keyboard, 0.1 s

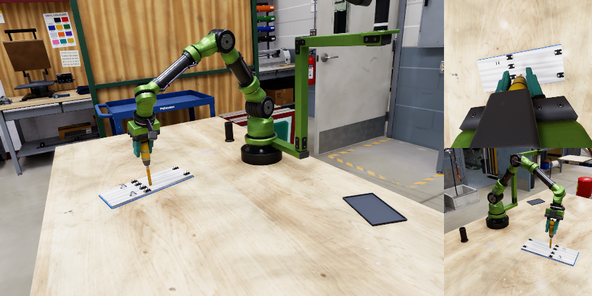R -302 337 990, -27 91 33, 77 0 64, 34. Camera 473, -3 33 94, 100 8 0

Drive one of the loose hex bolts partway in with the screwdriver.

> r2 x34
